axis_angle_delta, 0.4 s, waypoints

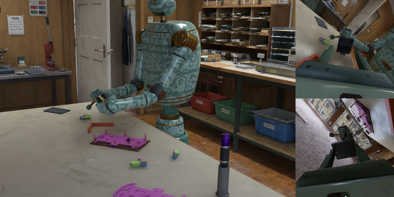R 448 -12 149, 20 97 11, -46 19 -87, 62. L 462 47 155, -19 -98 -10, -86 12 49, 69. Base. Camera 1173 1871 626, -46 -86 -23, -88 47 1

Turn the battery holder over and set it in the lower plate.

right position: 0.0 0.0 0.0; rotation: 0.96 -0.17 -0.22 0.1; gripper: 5.2
left position: -0.9 -4.5 -0.5; rotation: 0.81 -0.58 -0.01 1.0
base: 0.0 0.0 0.0
